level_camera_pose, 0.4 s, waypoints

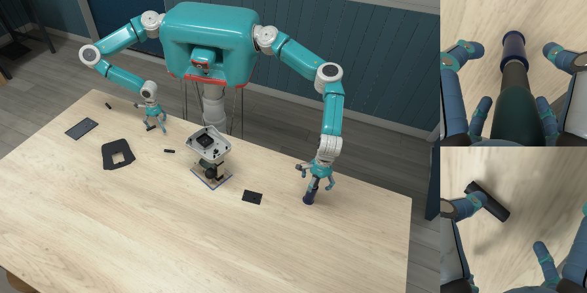R -353 1054 1140, -1 100 0, 80 1 59, 77, tips 0 -45 122, 96 0 109, 0 45 123, -95 0 110. L 361 941 669, 0 100 1, -80 0 60, 83, tips 0 48 123, 49 0 123, 0 -48 123, -49 0 123. Base. Camera 1079, -1 74 67, 100 1 0
R412763535499600500580501559077t500500500i500500500m500500500r500500500 L590735417500600501420500560083t500500500i500500500m500500500r500500500 B500500500

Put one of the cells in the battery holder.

R411764536500600501580500559076t500500501r498500498 L590736417501600501420500560084t500501500m500499500
